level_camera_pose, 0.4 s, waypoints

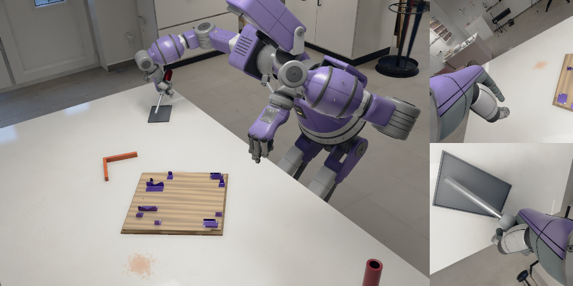R -225 901 1825, 86 51 2, -44 72 53, 0, tips 35 64 102, 21 41 64, 6 40 64, -10 38 59. L 84 664 947, 0 100 0, 68 0 73, 5, tips 15 -32 124, 15 -62 125, 7 -44 74, -10 -41 66. Base. Camera 983, -3 55 84, 100 6 0
R444725706586551502456572553000t500500500i500500500m500500500r500500500 L521666487500600500568500573005t500500500i500500500m500500500r500500500 B500500500

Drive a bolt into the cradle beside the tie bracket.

R444714692573547549433564538000i501507494m499507496r500500497 L521666487500600500567500574006t500501500
